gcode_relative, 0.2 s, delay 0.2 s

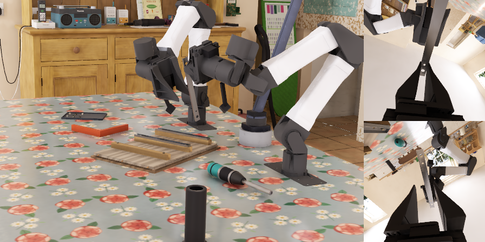R 255 9 165, -21 97 -9, -93 -17 32, 39. L 267 79 251, 26 -95 16, 93 20 -32, 14. Camera 938 1542 473, -40 -89 -22, -92 40 2

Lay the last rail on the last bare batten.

T1 G91 G1 X0.0 Y0.0 Z0.0 A0.1 B0.0 C0.1 S39.3
T2 G91 G1 X-0.9 Y-0.2 Z0.5 A-0.1 B0.1 C-0.2 S3.9
